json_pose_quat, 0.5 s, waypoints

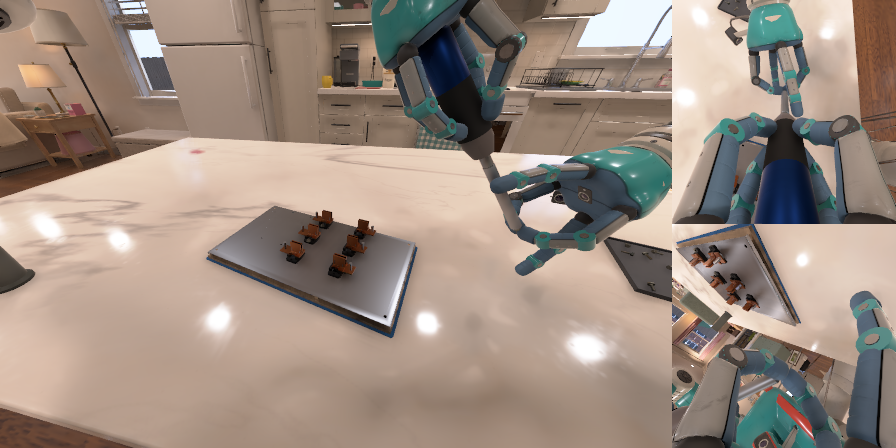R 391 -181 108, -17 80 -57, -98 -20 1, 0, tips 0 -4 110, 75 0 122, 0 6 111, -75 0 122. L 408 -97 226, -13 -60 -79, -69 -52 50, 24, tips 0 19 122, 18 0 122, 0 -18 122, -19 0 122. Base. Camera 166 7 262, 83 7 -56, 8 -100 0
{"right": {"position": [0.391, -0.181, 0.108], "rotation": [0.289, -0.686, 0.562, 0.361], "gripper": 0.000, "thumb": [0.000, -0.004, 0.110], "index": [0.075, 0.000, 0.122], "middle": [0.000, 0.006, 0.111], "ring": [-0.075, 0.000, 0.122]}, "left": {"position": [0.408, -0.097, 0.226], "rotation": [0.317, 0.870, -0.372, 0.064], "gripper": 0.024, "thumb": [0.000, 0.019, 0.122], "index": [0.018, 0.000, 0.122], "middle": [0.000, -0.018, 0.122], "ring": [-0.019, 0.000, 0.122]}, "base": [0.000, 0.000, 0.000]}

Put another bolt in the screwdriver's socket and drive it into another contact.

{"right": {"position": [0.391, -0.181, 0.109], "thumb": [0.000, -0.001, 0.108], "index": [0.076, 0.000, 0.122], "middle": [0.000, -0.002, 0.104], "ring": [-0.076, 0.000, 0.122]}, "left": {"position": [0.406, -0.099, 0.226], "gripper": 0.009, "thumb": [0.000, -0.008, 0.103], "index": [-0.022, -0.001, 0.088], "middle": [0.000, 0.021, 0.088], "ring": [0.020, -0.001, 0.088]}}
